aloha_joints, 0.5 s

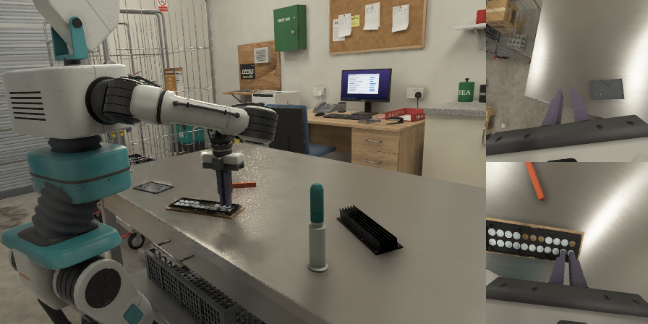R joints 68 53 -84 114 -107 84 51, 398 -222 42, 0 0 -100, 18 -98 0, 10. L joints 92 67 -77 116 -105 100 48, 471 368 251, 30 23 -93, 8 -97 -21, 21. Torso joints 347. Base. Camera -490 -983 472, 77 59 -25, 59 -80 -6
[1.598, 1.170, -1.337, 2.022, -1.840, 1.754, 0.835, 0.17, 1.183, 0.919, -1.474, 1.990, -1.870, 1.471, 0.890, 0.08, 0.347, 0.000, 0.000, 0.000]

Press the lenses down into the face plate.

[1.598, 1.168, -1.338, 2.019, -1.840, 1.754, 0.834, 0.17, 1.157, 0.902, -1.487, 1.956, -1.900, 1.442, 0.881, 0.08, 0.347, 0.000, 0.000, 0.000]
